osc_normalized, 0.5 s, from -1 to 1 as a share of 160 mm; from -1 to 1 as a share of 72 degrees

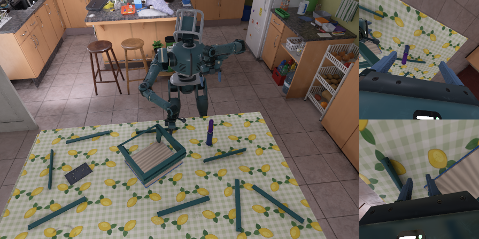R 570 -205 63, 1 -12 -99, 100 0 1, 34. L 475 81 402, 11 11 -99, -18 98 9, 110. Base. Camera 1704 -237 1283, -72 6 -70, 11 99 -2

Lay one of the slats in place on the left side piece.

[-0.391, -0.402, -0.113, -0.227, 0.004, 0.007, 0.37, 0.000, 0.000, 0.000, 0.000, 0.000, 0.000, -1.00, 0.000, 0.000, 0.000]
